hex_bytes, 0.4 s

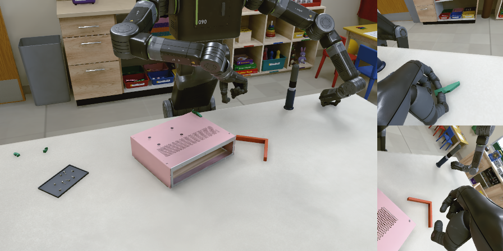R 154 549 1068, 12 99 -5, 64 -4 77, 8, tips 17 30 106, 18 64 108, 6 43 74, -10 40 66, -21 39 60. L 708 797 1515, 24 91 35, 81 1 -58, 0, tips 19 -34 106, 19 -56 107, 7 -44 65, -10 -42 58, -21 -41 52. Base. Camera 792, 0 52 85, 100 0 0

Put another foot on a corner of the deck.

800800800800800800EA780080080080080080080080080080080080080080080085680074C800800800FF2810803802800800800800800800800800800800800800800800800
